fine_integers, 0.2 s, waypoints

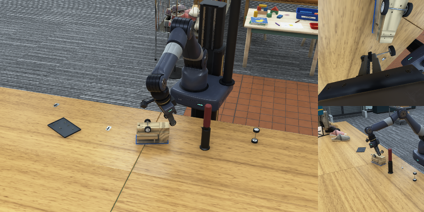R 569 100 151, -31 19 -93, -63 -77 6, 9. Base. Camera 1893 699 1120, -76 -38 -53, -45 89 1
56931,10001,15062,-28394,10352,5552,935,0,0,0

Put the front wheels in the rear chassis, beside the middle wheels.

56552,6266,14290,-25858,13087,5883,13,0,1,0
